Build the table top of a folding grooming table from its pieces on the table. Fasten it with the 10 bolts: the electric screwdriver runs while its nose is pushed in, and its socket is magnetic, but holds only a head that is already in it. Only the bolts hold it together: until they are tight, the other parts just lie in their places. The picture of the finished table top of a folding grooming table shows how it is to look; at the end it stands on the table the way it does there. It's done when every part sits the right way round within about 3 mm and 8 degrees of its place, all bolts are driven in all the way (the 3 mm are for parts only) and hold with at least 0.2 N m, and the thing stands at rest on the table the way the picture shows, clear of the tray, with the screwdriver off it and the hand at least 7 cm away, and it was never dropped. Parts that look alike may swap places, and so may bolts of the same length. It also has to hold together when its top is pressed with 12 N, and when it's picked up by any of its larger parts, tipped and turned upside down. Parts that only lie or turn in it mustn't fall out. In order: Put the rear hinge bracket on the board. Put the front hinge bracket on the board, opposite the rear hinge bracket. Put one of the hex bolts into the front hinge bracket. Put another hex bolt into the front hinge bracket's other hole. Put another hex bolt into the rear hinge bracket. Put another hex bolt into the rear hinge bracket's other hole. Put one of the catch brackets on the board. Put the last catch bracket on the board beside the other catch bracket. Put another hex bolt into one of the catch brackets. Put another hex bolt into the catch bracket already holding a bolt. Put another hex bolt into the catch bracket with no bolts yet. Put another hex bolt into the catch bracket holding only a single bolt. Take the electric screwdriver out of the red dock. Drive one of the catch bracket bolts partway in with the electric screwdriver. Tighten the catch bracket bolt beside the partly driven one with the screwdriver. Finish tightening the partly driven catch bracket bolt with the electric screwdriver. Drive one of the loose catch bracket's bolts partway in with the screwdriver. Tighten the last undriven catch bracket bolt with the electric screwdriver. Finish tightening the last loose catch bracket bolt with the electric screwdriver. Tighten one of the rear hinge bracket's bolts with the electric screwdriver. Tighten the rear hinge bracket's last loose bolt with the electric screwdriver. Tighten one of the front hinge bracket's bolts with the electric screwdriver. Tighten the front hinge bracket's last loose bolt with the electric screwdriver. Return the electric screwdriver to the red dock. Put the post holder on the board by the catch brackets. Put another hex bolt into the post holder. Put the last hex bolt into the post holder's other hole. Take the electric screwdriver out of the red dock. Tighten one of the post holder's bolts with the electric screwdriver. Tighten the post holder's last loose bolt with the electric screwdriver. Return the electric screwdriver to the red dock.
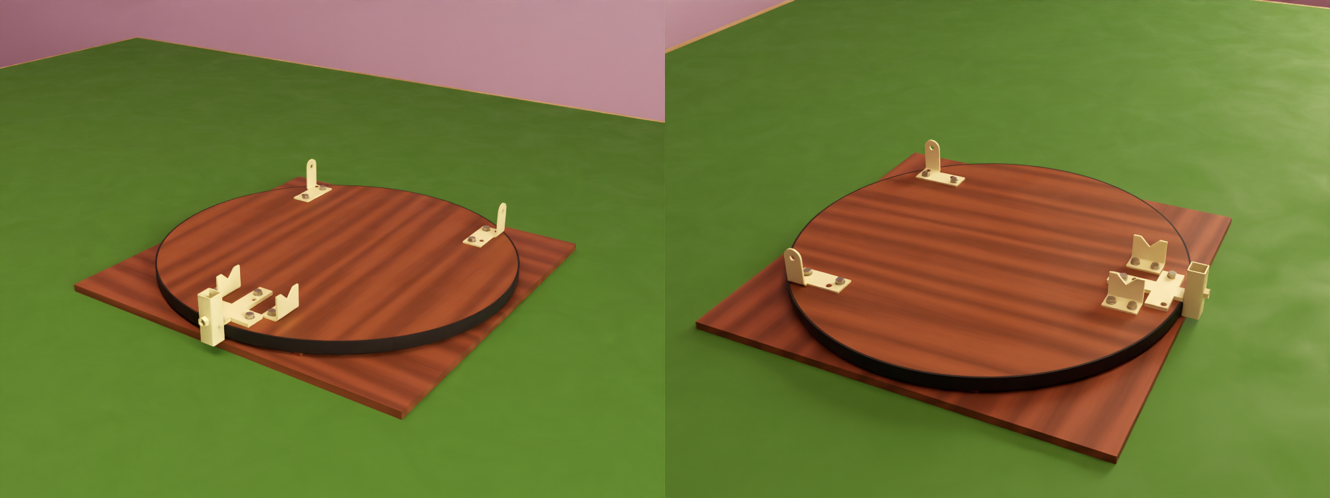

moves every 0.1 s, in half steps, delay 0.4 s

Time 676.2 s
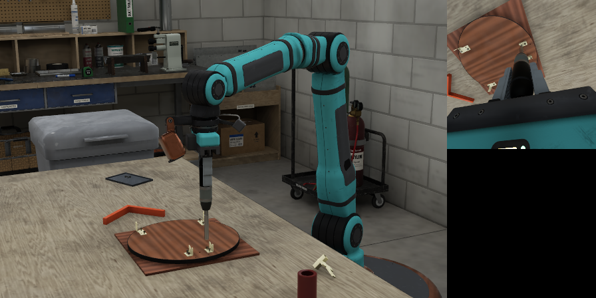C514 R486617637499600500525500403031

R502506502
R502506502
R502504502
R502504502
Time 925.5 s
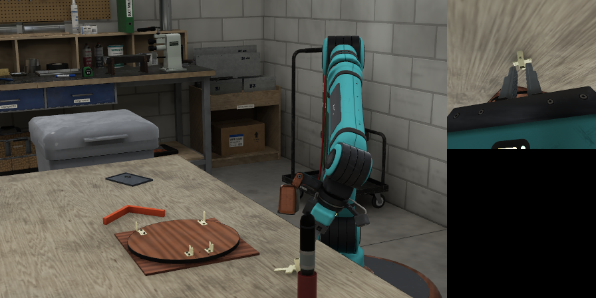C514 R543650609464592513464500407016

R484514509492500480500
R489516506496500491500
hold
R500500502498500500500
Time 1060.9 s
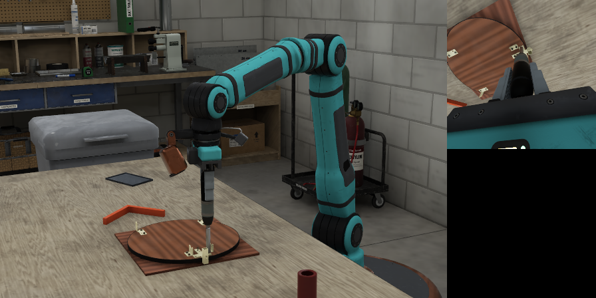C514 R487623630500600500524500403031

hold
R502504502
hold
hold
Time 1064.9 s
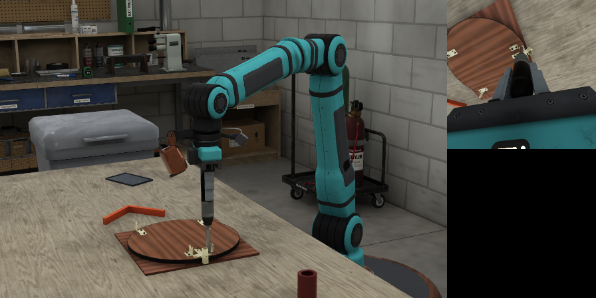C514 R487623630499600500524500403031

hold
hold
hold
hold
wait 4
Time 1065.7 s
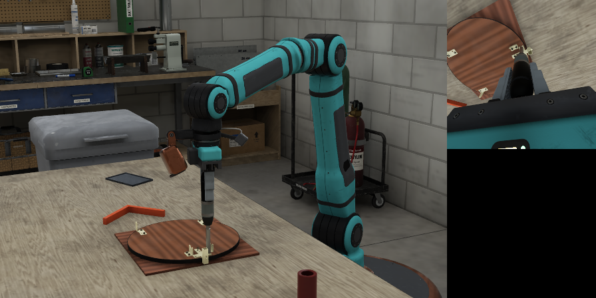C514 R487623630499600500524500403031

hold
hold
hold
hold
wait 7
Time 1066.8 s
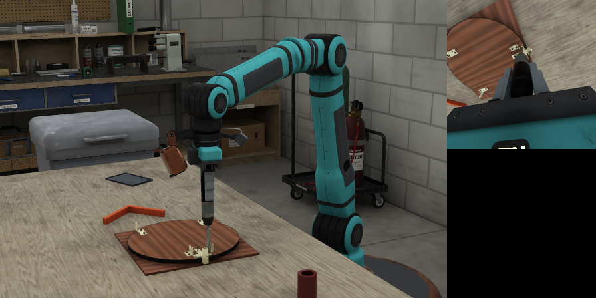C514 R487623630499600500524500403031

hold
hold
hold
hold
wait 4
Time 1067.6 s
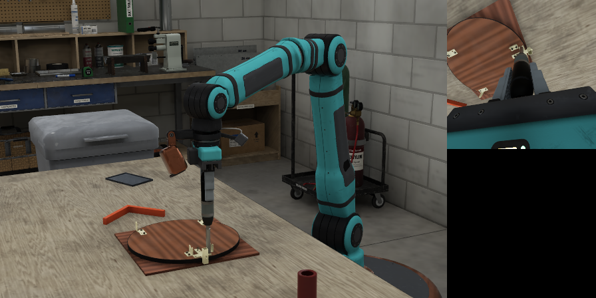C514 R487623630499600500524500403031

hold
hold
hold
hold
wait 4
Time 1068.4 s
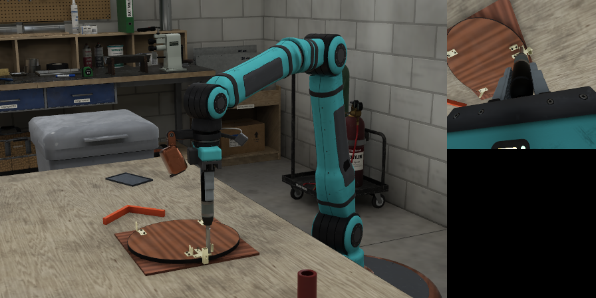C514 R487623630499600500524500403031

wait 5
R500502502
R502486502
R501464504
R501434506
R496412511
R482420521
R468450528
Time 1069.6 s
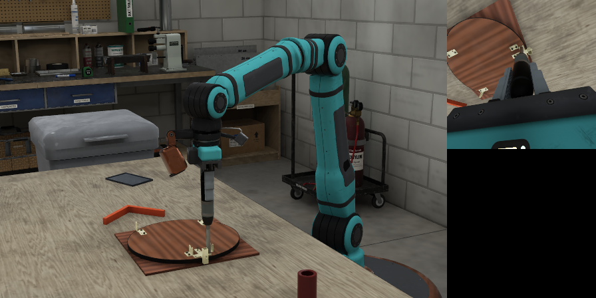C514 R487623630500600500524500403031

R468496528
R480532520
R489548512
R495542507
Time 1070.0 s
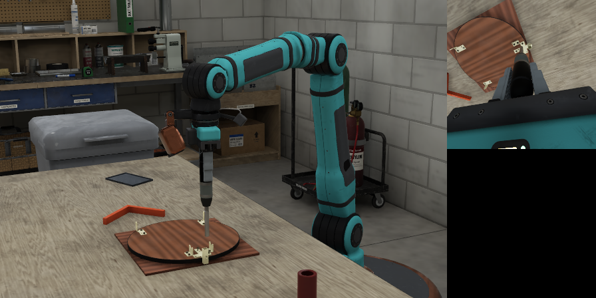C514 R486610632499600499524499403031

R497522505
R499508504
hold
hold
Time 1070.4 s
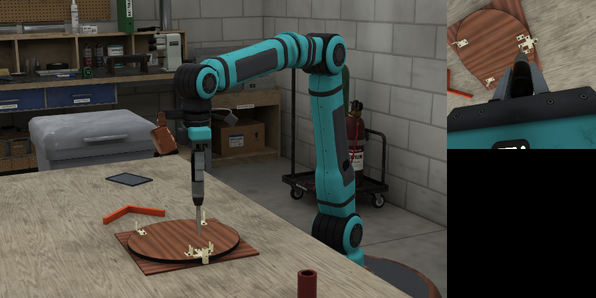C514 R481613635499600499524500403031

hold
hold
hold
hold
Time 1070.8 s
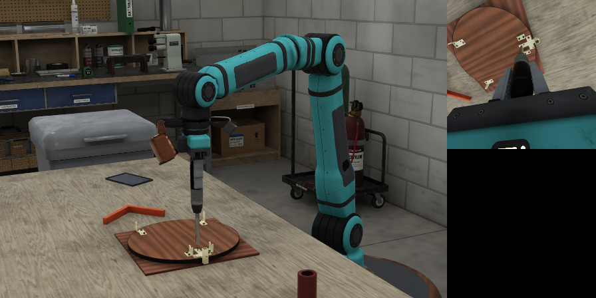C514 R480618636499600499524500403031

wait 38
R502498502
R502502502
R502506502
R500508500
R500506500
R502506502
R502504502
R502504502
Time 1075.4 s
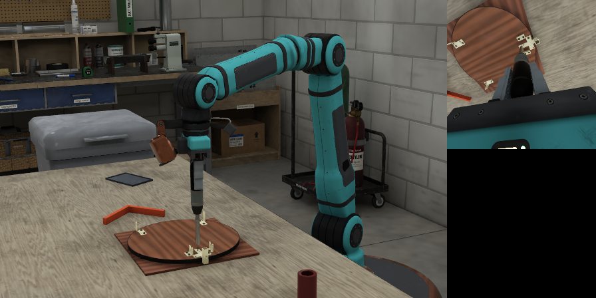C514 R481618636499600499524500403031

R500504502
R500502502
R500502500
R500504500
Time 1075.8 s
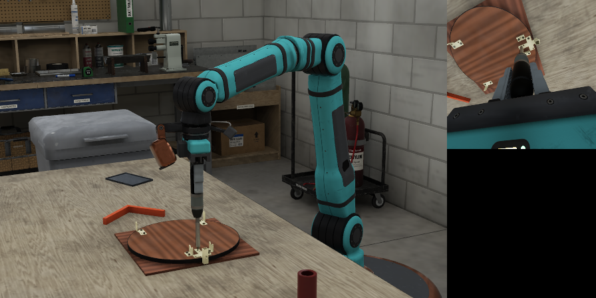C514 R481620636499600499524500403031

R500506502
R500508502498500500500
R500508502
R500510500
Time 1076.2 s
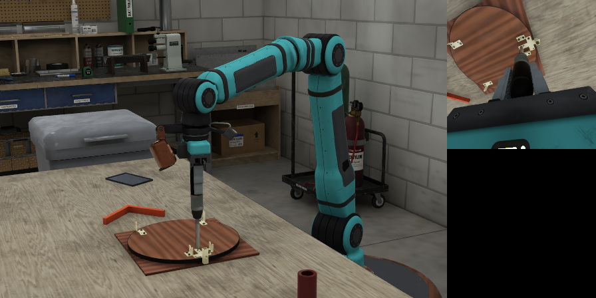C514 R480621636499600500524500403031

hold
hold
R500508502
hold
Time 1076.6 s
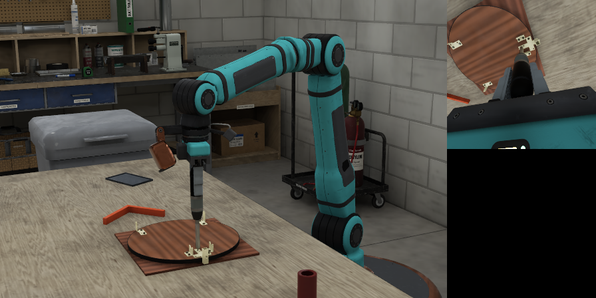C514 R480622636500600500524500403031

hold
R502510500
hold
hold
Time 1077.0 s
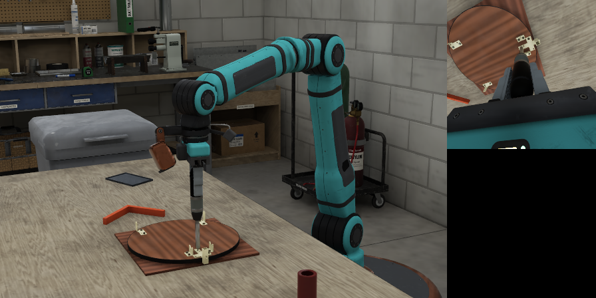C514 R480622636500600500524500403031

R500496502
hold
hold
hold
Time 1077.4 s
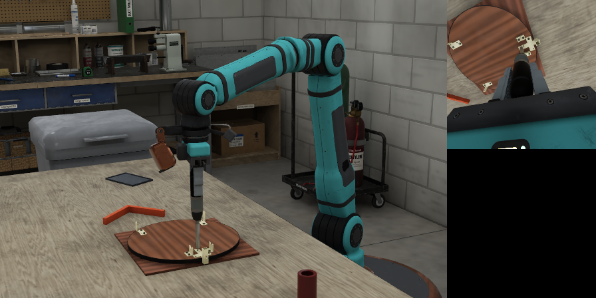C514 R480622636499600500524500403031

hold
hold
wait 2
R502504500
R500506500
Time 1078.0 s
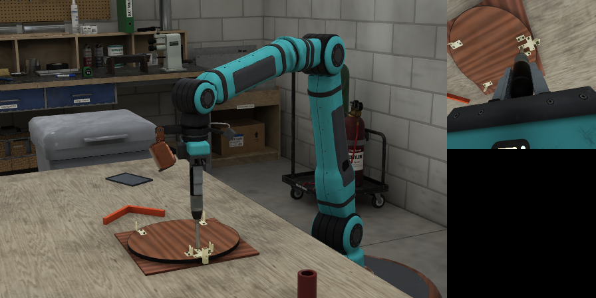C514 R480621636500600500524500403031

hold
R500502502
hold
hold
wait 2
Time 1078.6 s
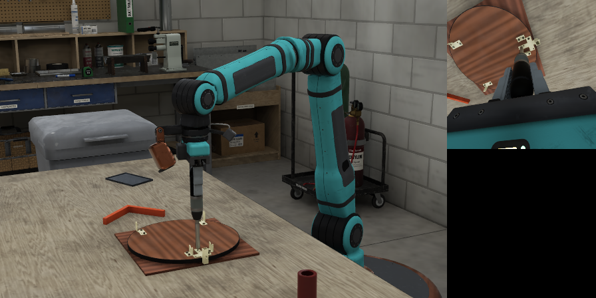C514 R480622636500600500524500403031

hold
hold
hold
hold
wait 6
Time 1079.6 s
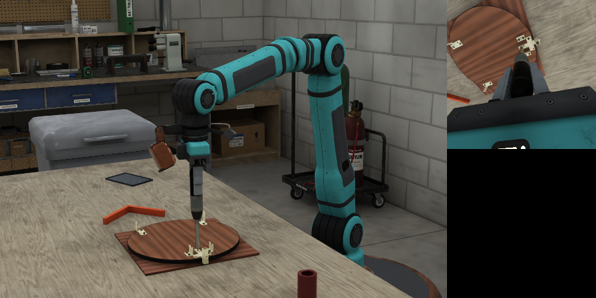C514 R480622636500600500524500403031

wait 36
R502498502
hold
hold
hold
R500500500
hold
R502502502
hold
R501500504
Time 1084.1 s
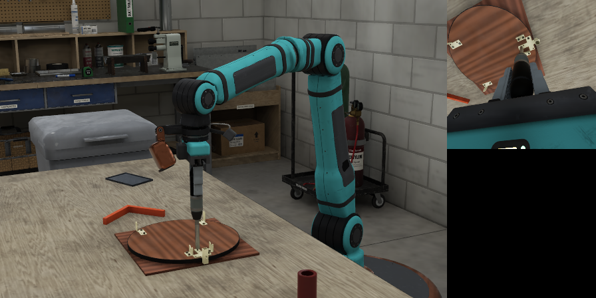C514 R480622636499600499524500403031

R499500504
hold
R500500502
R500500500
